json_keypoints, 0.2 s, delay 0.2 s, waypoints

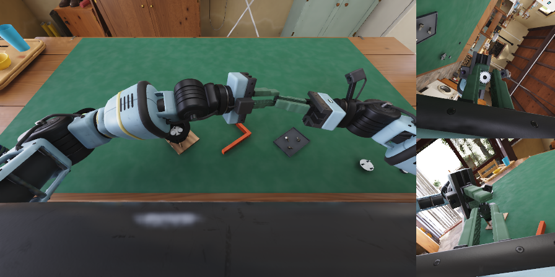R 475 -186 200, 26 97 1, 91 -24 -34, 17. L 484 -162 206, 23 -96 -17, 33 -9 94, 17. Head 0 59. Camera 199 0 479, 51 0 -86, 0 -100 0
{"right": {"points": [444.4, -301.6, 199.5, 458.3, -181.2, 206.6, 492.3, -190.2, 193.7]}, "left": {"points": [457.0, -47.0, 225.9, 490.4, -163.8, 223.1, 478.2, -160.5, 188.0]}, "head": [0.000, 1.034]}

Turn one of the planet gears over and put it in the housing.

{"right": {"points": [444.4, -301.8, 199.8, 460.6, -182.0, 205.9, 489.9, -189.7, 194.9]}, "left": {"points": [457.4, -46.2, 225.8, 493.2, -163.6, 229.7, 476.4, -158.8, 180.5]}}
